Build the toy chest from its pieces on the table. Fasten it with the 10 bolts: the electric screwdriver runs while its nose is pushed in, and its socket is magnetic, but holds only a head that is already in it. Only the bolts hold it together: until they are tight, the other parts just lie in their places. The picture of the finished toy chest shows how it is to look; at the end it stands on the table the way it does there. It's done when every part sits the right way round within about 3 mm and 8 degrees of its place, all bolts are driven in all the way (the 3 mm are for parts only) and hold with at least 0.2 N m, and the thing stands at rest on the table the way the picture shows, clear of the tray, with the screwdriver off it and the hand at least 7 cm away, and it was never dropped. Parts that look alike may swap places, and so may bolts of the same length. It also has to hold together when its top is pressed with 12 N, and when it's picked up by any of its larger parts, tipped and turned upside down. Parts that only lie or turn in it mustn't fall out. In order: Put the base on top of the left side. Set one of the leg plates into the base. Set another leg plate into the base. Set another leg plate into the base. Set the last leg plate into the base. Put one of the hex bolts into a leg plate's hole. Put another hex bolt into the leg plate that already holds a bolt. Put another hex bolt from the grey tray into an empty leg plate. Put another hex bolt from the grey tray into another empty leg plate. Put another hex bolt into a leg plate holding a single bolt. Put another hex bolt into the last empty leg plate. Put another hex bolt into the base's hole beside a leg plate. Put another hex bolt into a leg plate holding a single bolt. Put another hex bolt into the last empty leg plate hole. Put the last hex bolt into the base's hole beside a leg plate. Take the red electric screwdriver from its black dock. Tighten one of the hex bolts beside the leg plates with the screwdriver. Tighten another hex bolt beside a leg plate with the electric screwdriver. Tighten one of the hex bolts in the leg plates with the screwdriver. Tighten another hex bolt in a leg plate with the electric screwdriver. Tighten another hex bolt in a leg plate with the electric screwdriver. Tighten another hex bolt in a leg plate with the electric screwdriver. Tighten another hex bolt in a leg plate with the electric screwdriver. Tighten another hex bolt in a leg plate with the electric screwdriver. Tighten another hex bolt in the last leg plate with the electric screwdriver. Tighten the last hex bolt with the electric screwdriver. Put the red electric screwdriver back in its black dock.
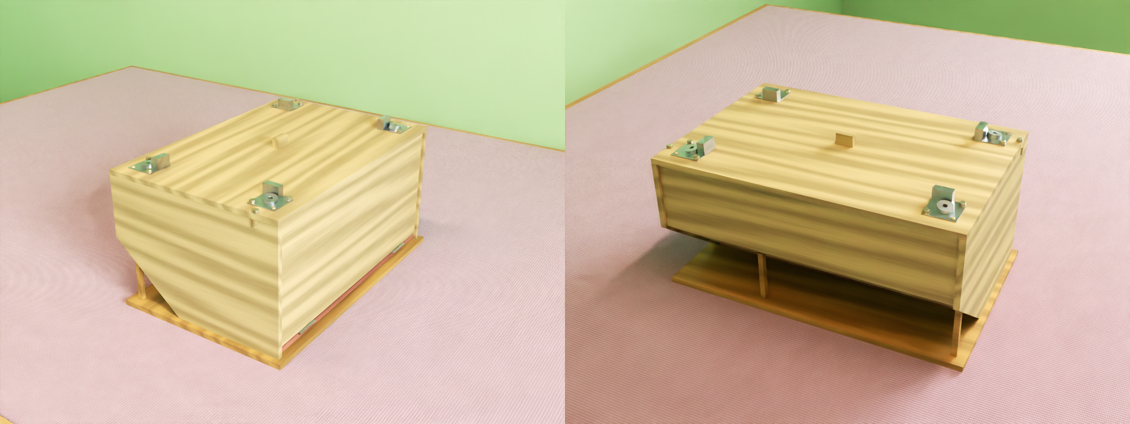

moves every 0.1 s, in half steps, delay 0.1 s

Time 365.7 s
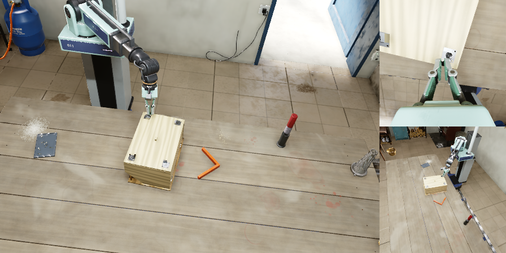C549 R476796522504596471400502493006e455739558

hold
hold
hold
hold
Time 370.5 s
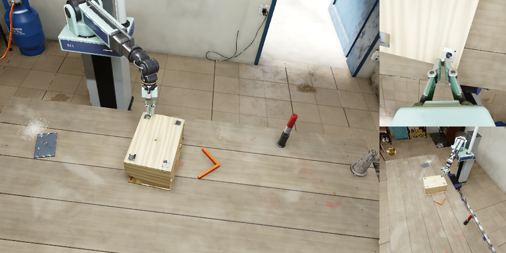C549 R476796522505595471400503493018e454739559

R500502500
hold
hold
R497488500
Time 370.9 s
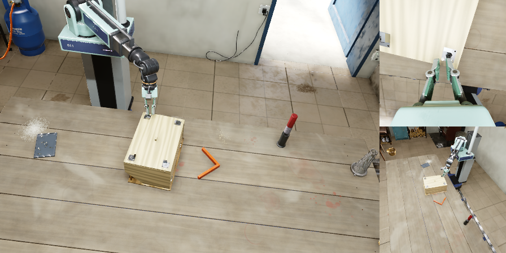C549 R476796522505595471400503493014e454739559

R492468499502502499500
R467458492507508495500
R431466483515516487503
R399482472522526479500
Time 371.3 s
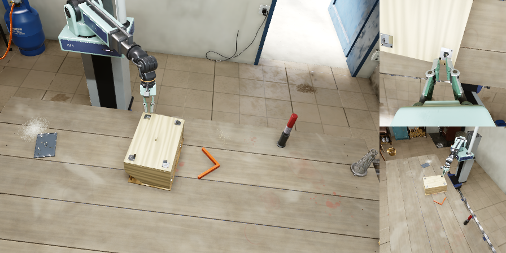C549 R471790521506596473400506497014e450734557

R378498467530536473500
R371506464532540470494
R371514467534542468500
R371518467534542468500
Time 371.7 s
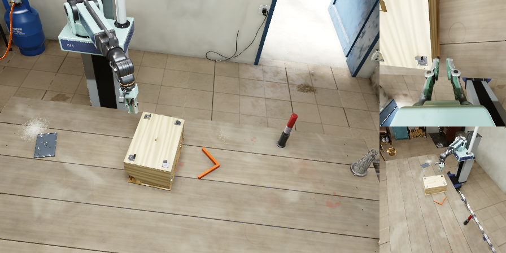C549 R450790515519597488404521521010e427733546

R371520467534542468500
R371522464534542468500
R371524464535542470500
R373526463535542470500
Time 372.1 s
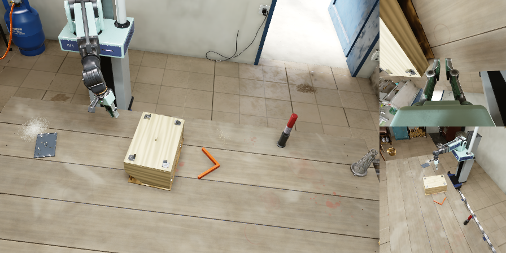C549 R428794510536593501418531548012e401738536

R374530465535542470500
R376532464534542468500
R376534464536542467500
R373534463536542467500
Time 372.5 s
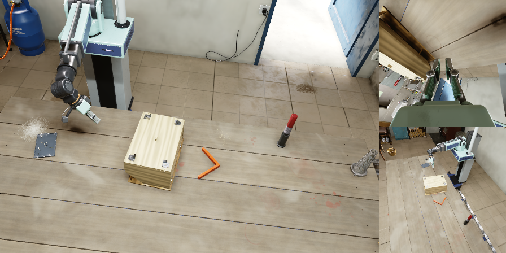C549 R407799504554583508440533573012e376747526

R371536464535542470500
R370540465535542470500
R372544466535542470500
R375550466534540468500
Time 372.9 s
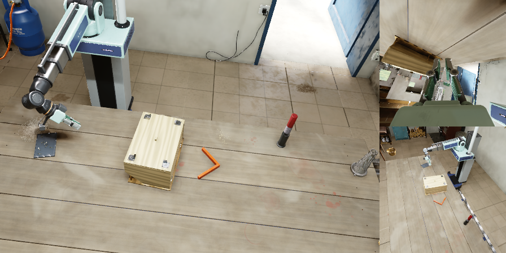C549 R385805498571570508466525591012e349759519

R380552466534540468500
R384556468534542468500
R386564468535542470500
R401570472530536473500
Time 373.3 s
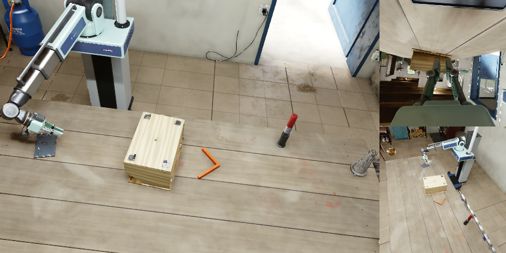C549 R367813493583556502489512599012e331770515

R419572477524528478500
R446566482515518487500
R469556490
R485542496503504498500
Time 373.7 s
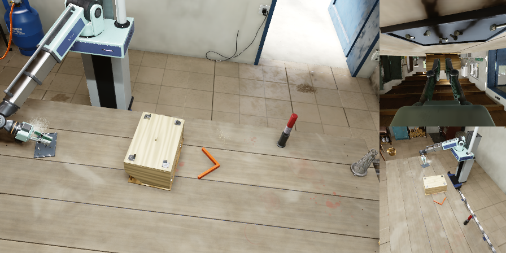C549 R354825489589545495506499600012e314787514

R494530499
R499520498
R500512500
R501508502
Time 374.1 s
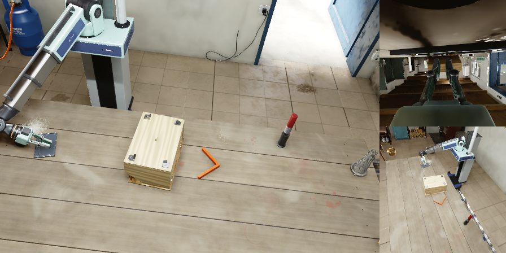C549 R353830489590544495507498600012e311793513

hold
hold
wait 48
R500502500501498502500
R500506500
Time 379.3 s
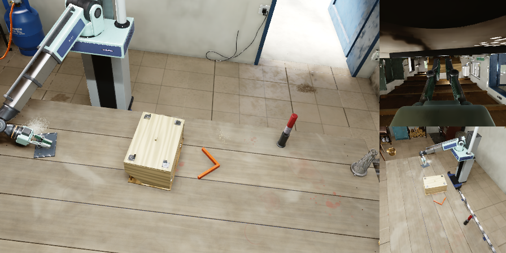C549 R353831489589545495507498600012e312794514

R502508499501496502500
R502510499
R500510497
hold
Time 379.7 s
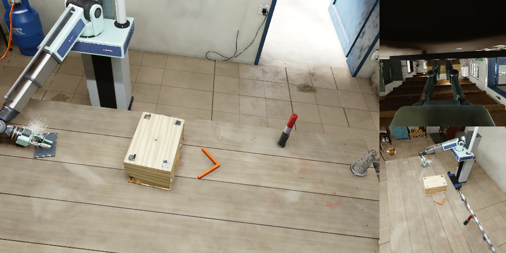C549 R353832489589545497505498600012e312794513

R499506498
R500502500498500501488
hold
R500502500
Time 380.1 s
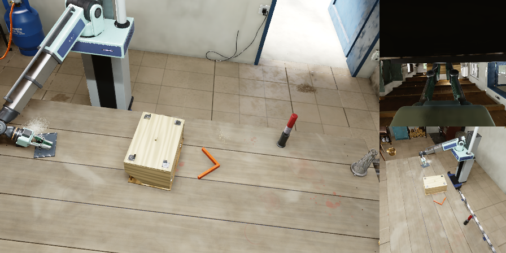C549 R353833488589545496505498600010e312795512

hold
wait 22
R500494500
R501476502
R507448500502500503500
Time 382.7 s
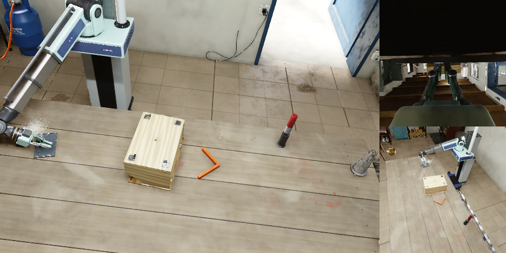C549 R353833488589546496505498600006e312794512

R521420495501500509500
R542402490502500516500
R567400484502502523500
R586408480501502529500
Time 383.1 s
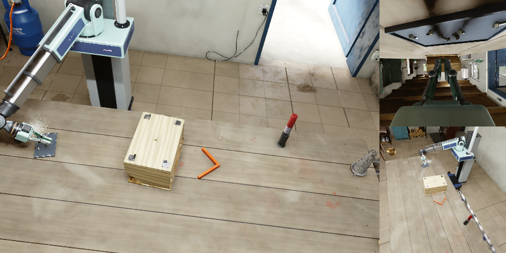C549 R356822488587550497505498600006e316783512

R600420475502502530500
R608428472500500532500
R612434471500500532500
R615438472500500532500
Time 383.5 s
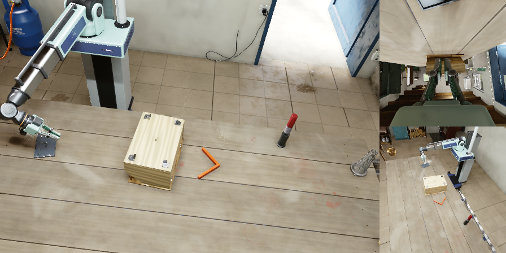C549 R371808484577564497506497600006e335763510

R617446471502502530500
R617454468502502530500
R620460468502502530500
R621462470500500532500
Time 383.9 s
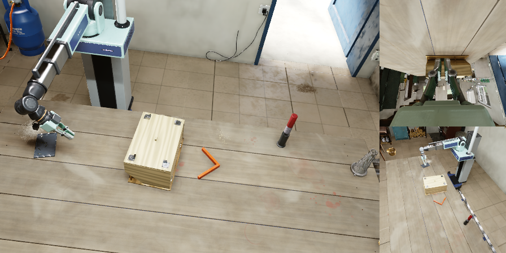C549 R390798478563578498507497600006e358749506

R622462472500500532500
R624464470500500532500
R623464466502500530500
R623468466502500530500
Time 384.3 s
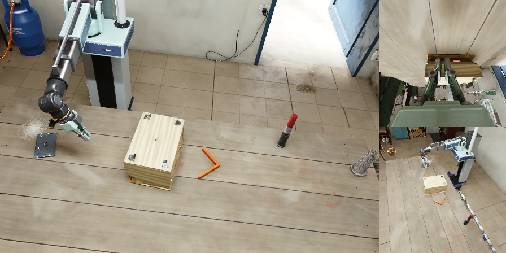C549 R410792473547588499507498600006e383738500

R624470468502500530500
R626474469500502532500
R626478469500502532500
R624482468500500532500
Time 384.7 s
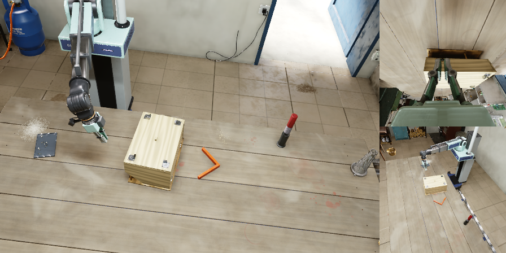C549 R431787467530595500508498600006e409731493

R626482469502500530500
R628482470502500530500
R628484473502500530500
R628486470502500533500
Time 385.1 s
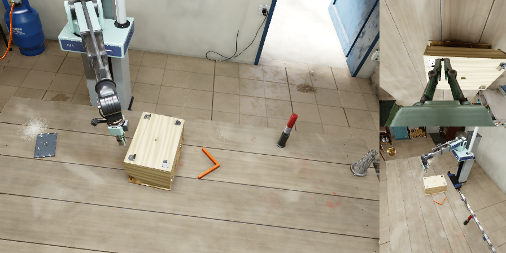C549 R455783461510600501509498600006e444725484

R627490468502500533500
R627496468502500533500
R624500468500500532500
R623506469502502530500
